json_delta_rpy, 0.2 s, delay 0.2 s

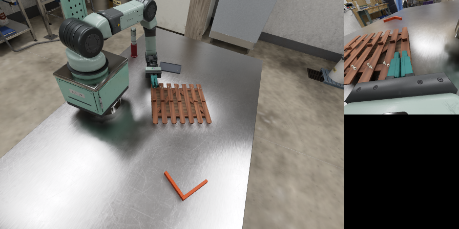R 201 228 39, 51 -84 -20, -85 -52 0, 6. Camera 527 -560 773, -16 64 -75, 92 37 12

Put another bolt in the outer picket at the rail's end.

{"arm": {"position": {"x": 0.2, "y": 0.0, "z": 1.0}, "rotation": {"roll": -0.3, "pitch": 0.1, "yaw": -0.2}, "grip": 0.22}}
